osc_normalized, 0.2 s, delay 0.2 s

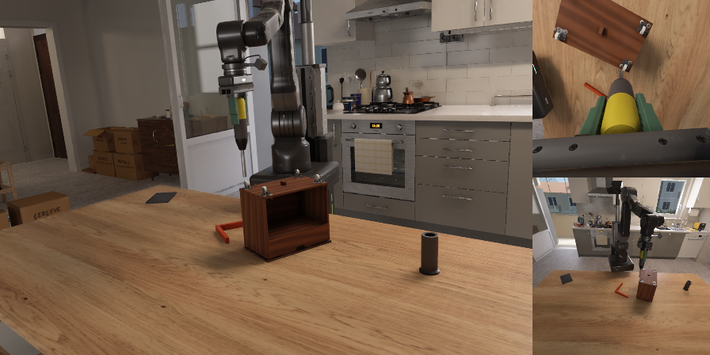R 484 43 379, 0 1 -100, 100 -2 0, 38. Base. Camera 1569 683 503, -86 -45 -23, -45 89 -7

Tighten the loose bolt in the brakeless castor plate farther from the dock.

[-0.002, 0.027, -0.010, 0.000, 0.000, 0.000, 0.98, 0.000, 0.000, 0.000]
